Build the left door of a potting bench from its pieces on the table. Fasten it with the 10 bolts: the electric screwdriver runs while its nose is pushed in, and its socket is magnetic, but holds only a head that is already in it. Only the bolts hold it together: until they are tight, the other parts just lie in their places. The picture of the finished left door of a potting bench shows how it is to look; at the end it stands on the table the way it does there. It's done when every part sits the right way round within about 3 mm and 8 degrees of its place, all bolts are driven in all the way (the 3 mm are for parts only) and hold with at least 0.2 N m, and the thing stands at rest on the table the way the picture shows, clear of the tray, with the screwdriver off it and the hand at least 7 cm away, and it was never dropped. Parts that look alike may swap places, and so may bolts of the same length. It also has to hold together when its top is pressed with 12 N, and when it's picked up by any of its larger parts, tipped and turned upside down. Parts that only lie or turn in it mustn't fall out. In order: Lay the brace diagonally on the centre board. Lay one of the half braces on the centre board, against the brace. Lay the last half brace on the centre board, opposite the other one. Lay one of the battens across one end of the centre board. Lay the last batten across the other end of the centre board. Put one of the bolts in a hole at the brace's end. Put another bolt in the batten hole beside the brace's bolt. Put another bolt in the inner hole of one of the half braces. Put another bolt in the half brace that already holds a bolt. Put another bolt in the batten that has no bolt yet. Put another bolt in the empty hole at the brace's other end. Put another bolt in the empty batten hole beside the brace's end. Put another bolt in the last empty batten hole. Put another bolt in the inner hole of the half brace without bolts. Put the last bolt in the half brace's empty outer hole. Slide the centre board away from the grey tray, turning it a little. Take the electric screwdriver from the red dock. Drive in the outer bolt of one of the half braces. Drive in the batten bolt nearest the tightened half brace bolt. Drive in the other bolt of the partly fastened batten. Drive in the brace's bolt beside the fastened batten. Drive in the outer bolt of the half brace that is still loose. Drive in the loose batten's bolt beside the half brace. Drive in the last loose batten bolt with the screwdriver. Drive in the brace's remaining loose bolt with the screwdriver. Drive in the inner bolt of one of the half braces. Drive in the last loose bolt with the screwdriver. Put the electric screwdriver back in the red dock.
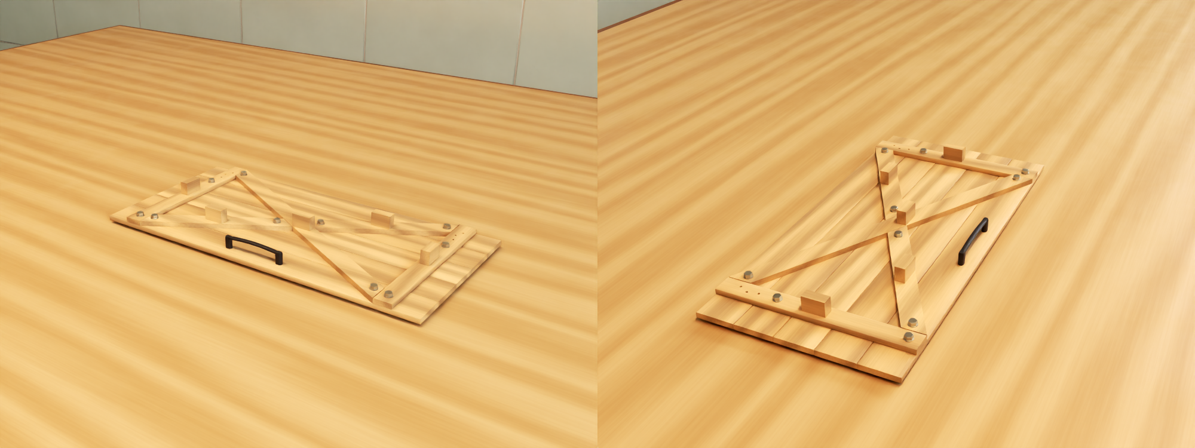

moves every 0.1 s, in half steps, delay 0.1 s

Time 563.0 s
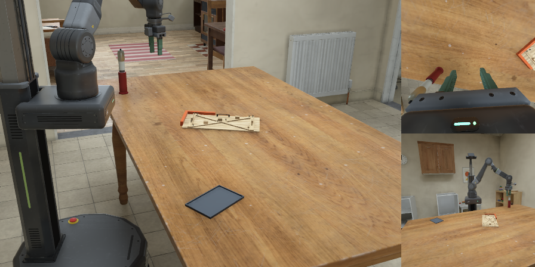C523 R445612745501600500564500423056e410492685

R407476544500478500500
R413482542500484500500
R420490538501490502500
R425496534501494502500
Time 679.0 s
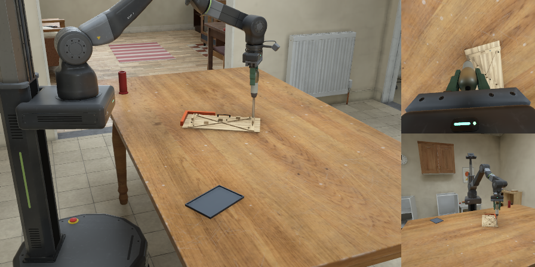C523 R554628675502600499467500405034e474523659

R497504497501500497500
R490502495502500493500
R482500491504500488500
R473500490508500480500
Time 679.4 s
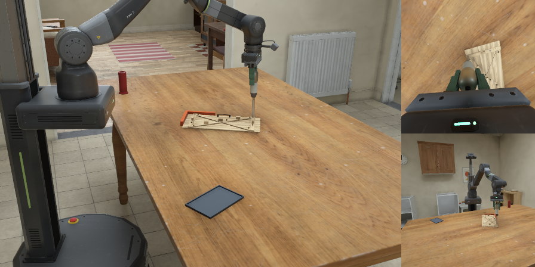C523 R553627674505600500468502405034e473521659

R466502488509500476500
R463502489508500474500
R463504489509500476500
R465506489510500480500
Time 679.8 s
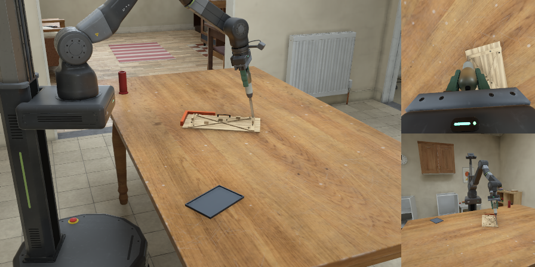C523 R546628672525597507469514406034e466510656

R468506488509500482500
R475506488506500485500
R480504490504500488500
R488498496
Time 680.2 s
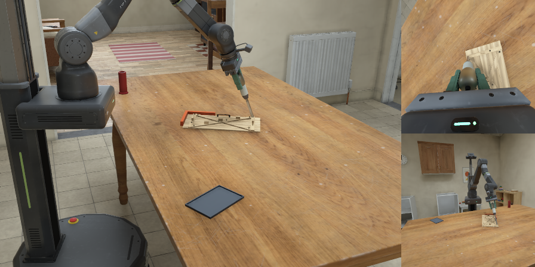C523 R541630670538592513472524407034e461504655

R495492498
R497488499
R499486498
R502480493499500503500
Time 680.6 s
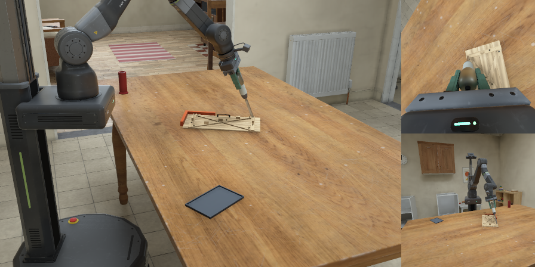C523 R540629669539591513472525407034e460503654

R509474482496500508500
R517474469494500515500
R524478458493500522500
R529484448492500526500
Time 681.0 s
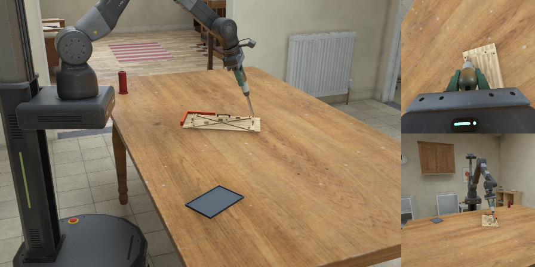C523 R543624665531595510470519406034e460502652

R530488445491500529500
R530490445488500527500
R526490453489500525500
R519494464494500519500
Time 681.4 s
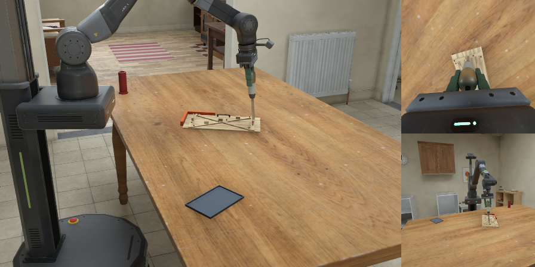C523 R549622654511599502468505405034e468508647

R512498475496500512500
R504502488
R501500496
hold
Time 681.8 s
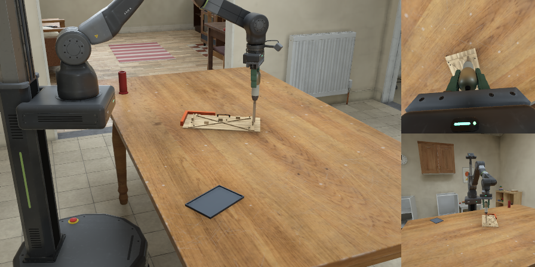C523 R552623650503600499468500405034e473514646

hold
hold
hold
R497498499
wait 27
R494498502
R491500505499500498500
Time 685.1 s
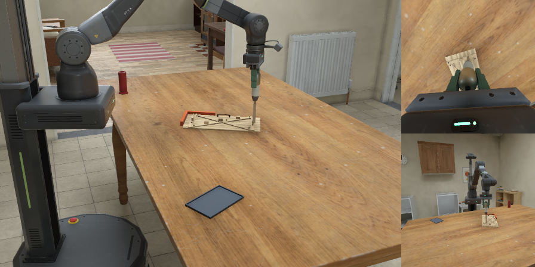C523 R552623649503600499468500405034e473514646

R490500508
R489500506499500498500
R494502502
R498504501
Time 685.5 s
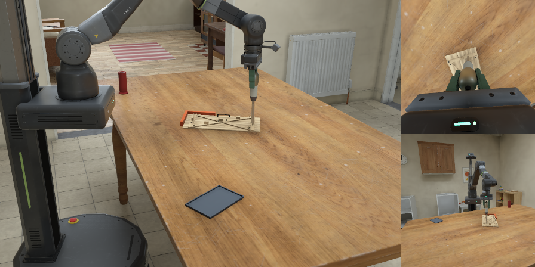C523 R550624651504600499468500405034e472513646

R498504501
R497502499
R497502499
R497502499
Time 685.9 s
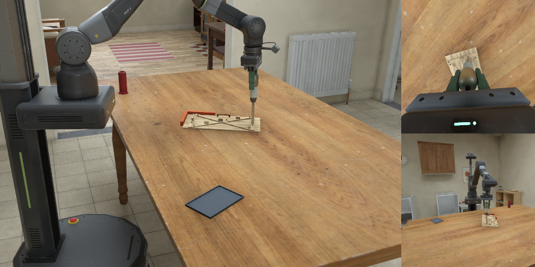C523 R550625651504600499468500405034e472513647

R499502498
R499504498
R499506498
R500508500
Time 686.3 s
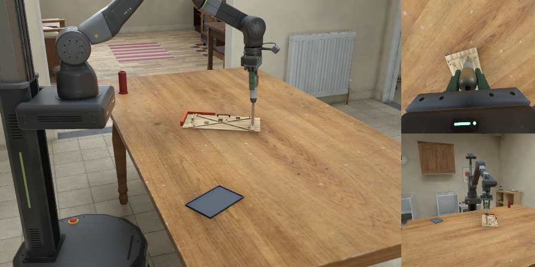C523 R551625651504600499468500405034e472514647

hold
R499508498
hold
hold
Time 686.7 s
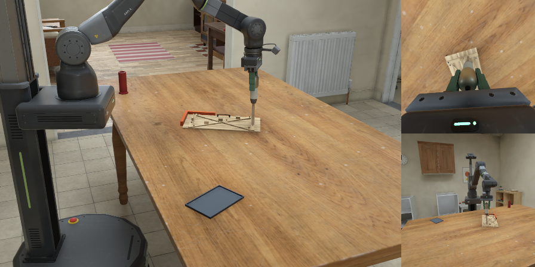C523 R551626651504600499468500405034e473514647

R497504499
R497506499
hold
R497506499
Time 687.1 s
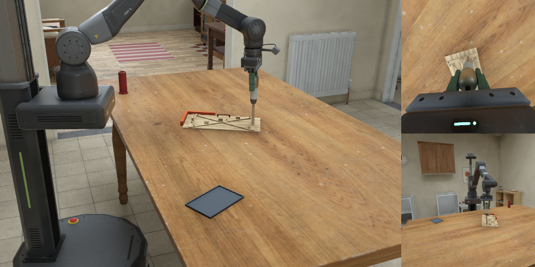C523 R551626651504600499468500405034e473514647

hold
hold
hold
R496506499
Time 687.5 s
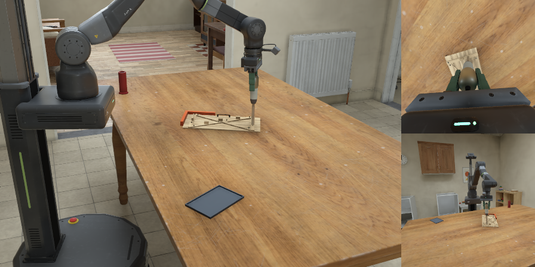C523 R551626651504600499468500405034e473515647

hold
R497506499
hold
hold
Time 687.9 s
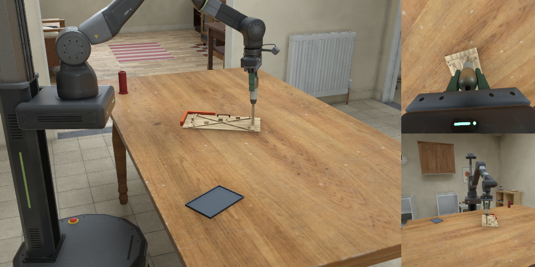C523 R551627651504600499468500405034e473514647

hold
R497506499
hold
hold
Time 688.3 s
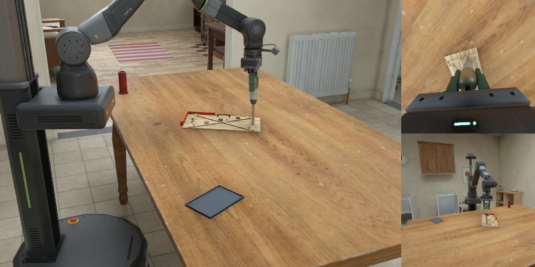C523 R551627651504600499468500405034e473515647

R497506499
R497508499
hold
hold
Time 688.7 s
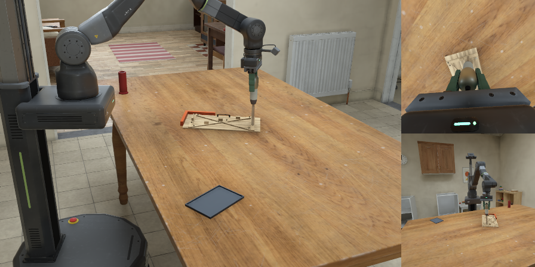C523 R551627651504600499468500405034e473515647

hold
R499508498
hold
hold
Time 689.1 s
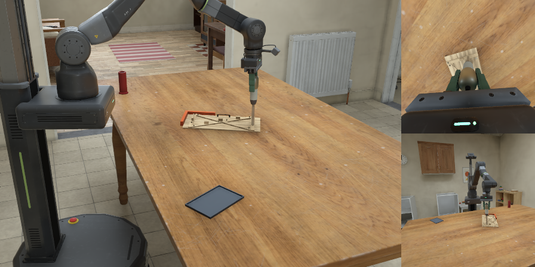C523 R551627651504600499468500405034e473515647

R497506499
hold
hold
hold
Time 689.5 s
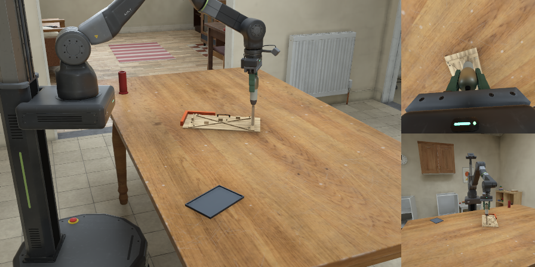C523 R551627651504600499468500405034e473515647

R498506501
R496508501
hold
R497506499
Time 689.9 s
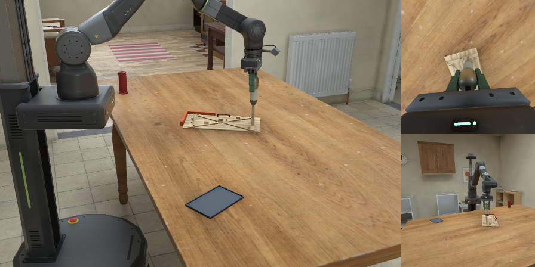C523 R551628651504600498468500405034e473515647

hold
R497506499
hold
hold
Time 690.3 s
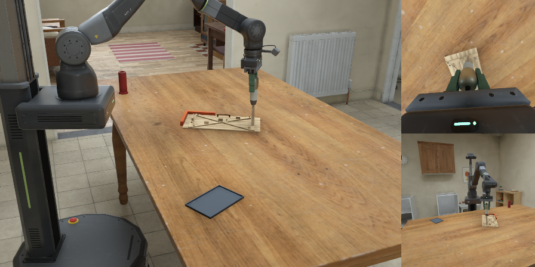C523 R551628651504600499468500405034e473515647

hold
hold
hold
hold
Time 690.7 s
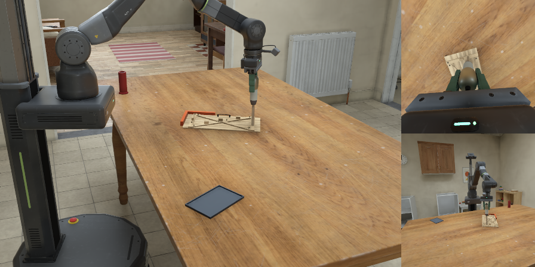C523 R551628651504600499468500405034e473515647

hold
R497508499
hold
hold
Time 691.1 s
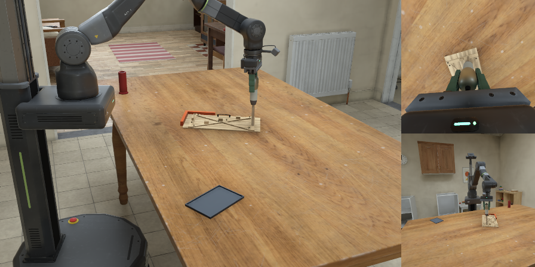C523 R551628651504600499468500405034e473515647

hold
hold
hold
hold
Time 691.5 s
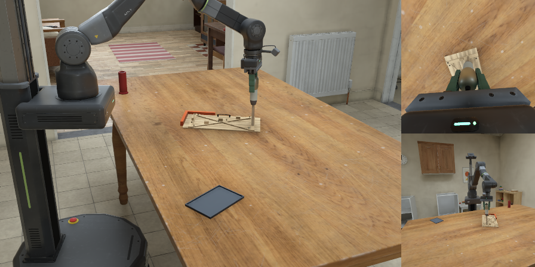C523 R551628651504600499468500405034e473515647

hold
hold
R496504499
hold
R492502501498500494500
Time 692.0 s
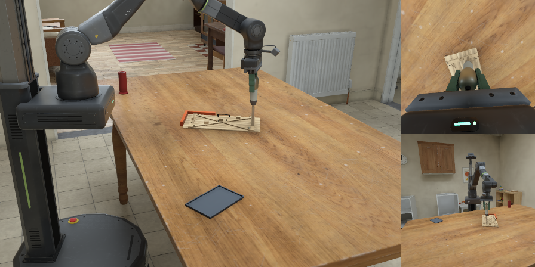C523 R551628651505600499468500405034e473515647

R485502505497500491500
R477502508492502484500
R472506510490502478500
R466508512492500475500
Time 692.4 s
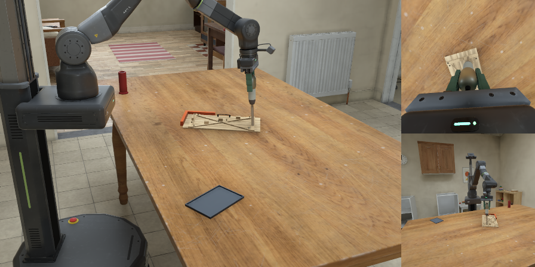C523 R548627652512599495467500405034e470511649

R461508511492500475500
R463510510493500479500
R465510510494500483500
R471510508493500485500
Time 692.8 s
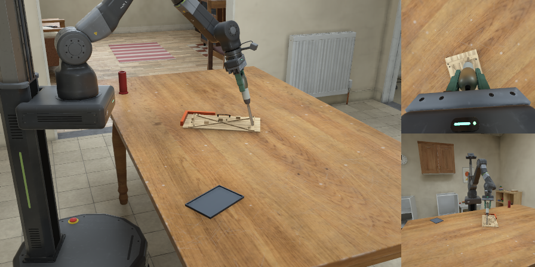C523 R542628654532594488467500406034e463505653

R475506508496500489500
R483502506
R490498501502498499500
R494494500
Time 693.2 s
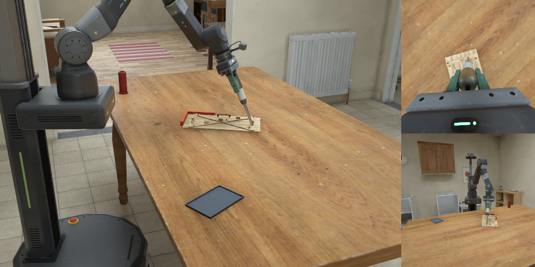C523 R537630656540590485467499406034e461503654

R496488499500500500500
R501480497501502502500
R506474492502500506500
R514474480505500513500
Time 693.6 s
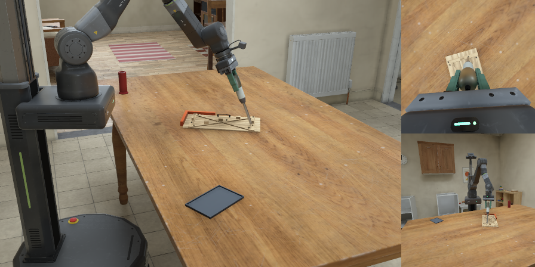C523 R537628656539591486467499406034e459502654

R519476470506500519500
R524480464510500524500
R527482461512500528500
R526484464512500528500
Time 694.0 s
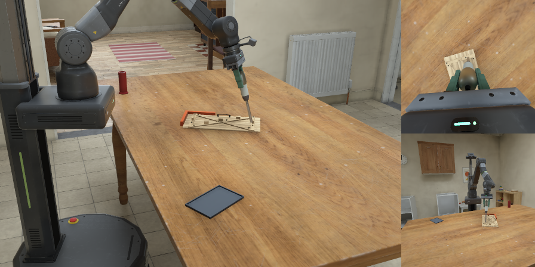C523 R541623651527596490467499406034e461502649

R523486467511500526500
R516492473507500521500
R513498481505500515500
R505502490503500508500
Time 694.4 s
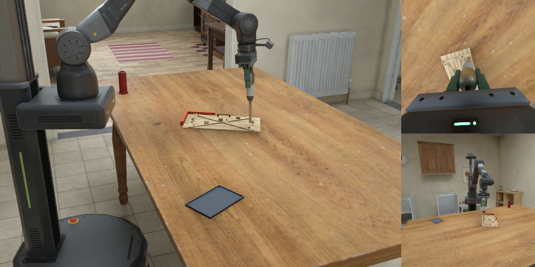C523 R546621644508600497467500405034e468507643

R501502496
R497502499500500500500
hold
R499498498
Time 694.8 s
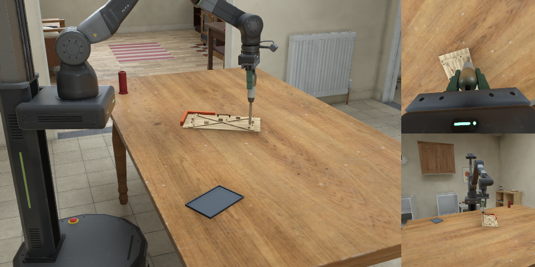C523 R547622643505600498467500405034e470509642

hold
hold
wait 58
R500498494503500501500
R501500491505500502500
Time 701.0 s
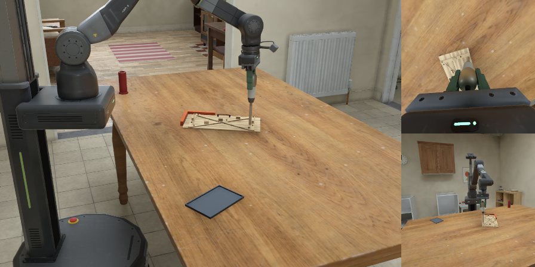C523 R548622643504600499467500405034e470509642

R502502489506500504500
R504500492506500504500
R504500492506500504500
R504502492506500504500
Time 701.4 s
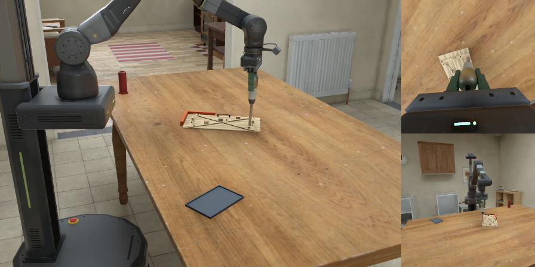C523 R549623641501600503467503406034e472511640

R504502492506500504500
R504502492506500504500
R504500494506500504500
R502502495
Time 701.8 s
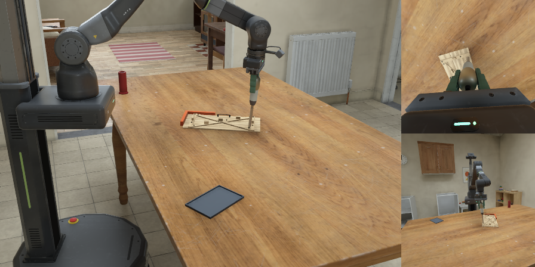C523 R550624639498600507467506406034e474513638

R501502497
R497502499
R496500499
R496500499
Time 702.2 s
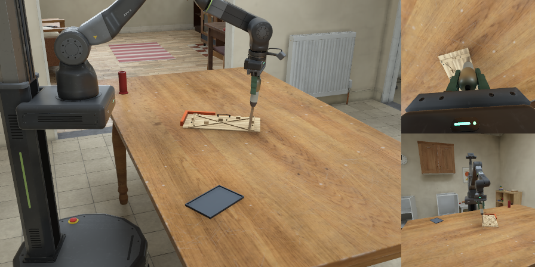C523 R550625639497600508467506406034e475515638

R498502501
R498504501
R498506501
R498508501
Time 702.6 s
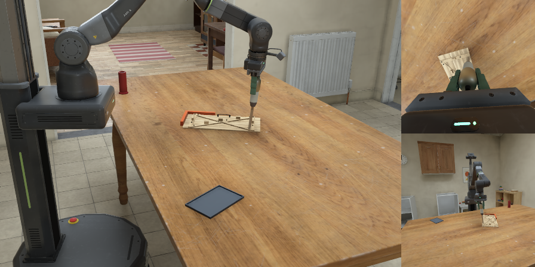C523 R550626639497600508467506406034e475515638

hold
R495506504
R492506507497500497500
R492504507494500496500
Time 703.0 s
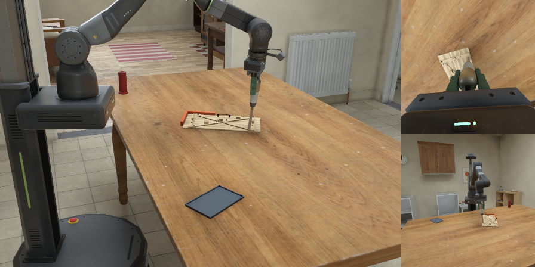C523 R550626639497600508467506406034e476515638

R491504505494500494500
R491502505494500494500
R491502505494500494500
R491504505494500496500
